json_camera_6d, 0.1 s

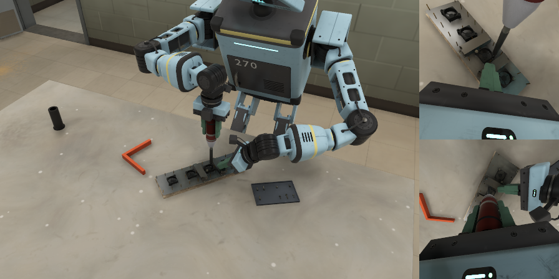R 6 -26 1198, 0 77 63, 91 26 -31, 36. L 43 92 1265, -68 33 66, 40 -58 71, 0. Base. Camera 921, 0 -77 -64
{"right": {"position": [0.006, -0.026, 1.198], "rotation": [0.406, -0.577, 0.709, 0.914, 0.261, -0.312], "gripper": 0.036}, "left": {"position": [0.043, 0.092, 1.265], "rotation": [-0.611, -0.747, -0.263, 0.405, -0.580, 0.707], "gripper": 0.000}, "base": [0.000, 0.000, 0.000]}

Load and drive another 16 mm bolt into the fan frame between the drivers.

{"right": {"position": [0.006, -0.023, 1.200], "rotation": [0.407, -0.580, 0.706, 0.914, 0.261, -0.312], "gripper": 0.027}, "left": {"position": [0.044, 0.096, 1.268], "rotation": [-0.619, -0.741, -0.259, 0.404, -0.584, 0.704], "gripper": 0.000}, "base": [0.000, 0.000, 0.000]}
